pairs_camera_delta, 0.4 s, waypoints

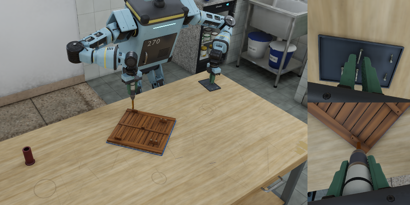R -125 -66 1799, -1 82 57, -82 31 -48, 31. L 414 -153 2189, -3 82 57, 38 54 -75, 12. Base. Camera 1143, 3 -82 -57

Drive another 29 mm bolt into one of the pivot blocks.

R: position x=+0 y=+2 z=+1 rotation rx=-0.3 ry=+0.0 rz=+0.0 grip=-30 | L: position x=-1 y=-1 z=+0 rotation rx=-0.1 ry=+0.1 rz=+0.0 | base forward=+0 left=+0 turn_left=+0.0
